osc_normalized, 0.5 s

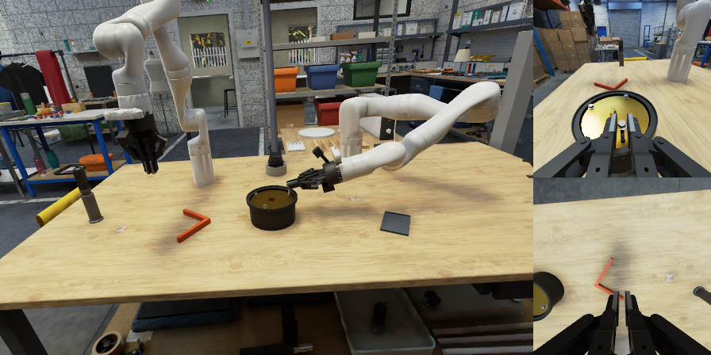R 491 -358 252, 0 0 -100, -7 -100 0, 8. L 393 49 122, -7 -96 -25, -100 8 -3, 13. Camera 1205 -25 501, -92 -2 -40, 1 100 -7

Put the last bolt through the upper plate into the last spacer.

[0.000, 0.000, 0.000, 0.000, 0.000, 0.000, 0.79, 0.000, 0.001, -0.027, 0.000, 0.000, 0.000, 1.00]
